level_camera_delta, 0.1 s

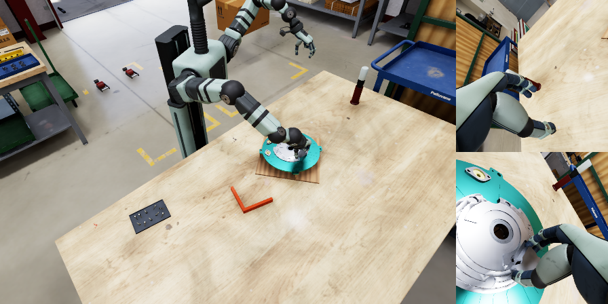R 255 919 855, 2 100 -1, 69 -1 72, 38, tips 12 12 104, 20 62 105, 5 63 105, -9 36 46. L 331 702 1327, 0 100 0, -89 0 46, 55, tips 13 -5 105, 20 -73 105, 6 -73 105, -9 -34 55. Base. Camera 983, -5 72 69, 100 7 0

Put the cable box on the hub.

R500501500500500500504t501498500i500502500m500503500r500500500 L500500500500500500501t500499500i500499500m500499500r500500500 B500500500
